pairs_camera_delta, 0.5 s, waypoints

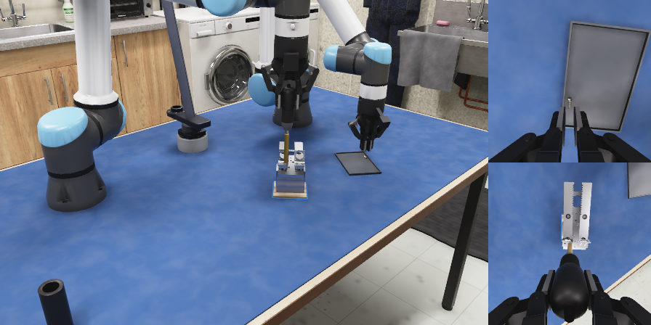R 104 -151 1040, 0 88 48, 100 2 -5, 35. L 375 -59 1349, 1 90 43, -98 10 -19, 10. Camera 592, -1 -90 -44

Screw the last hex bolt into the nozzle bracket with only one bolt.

R: position x=+0 y=+2 z=+1 rotation rx=-0.7 ry=+0.0 rz=+0.1 grip=-35 | L: position x=+0 y=-1 z=+0
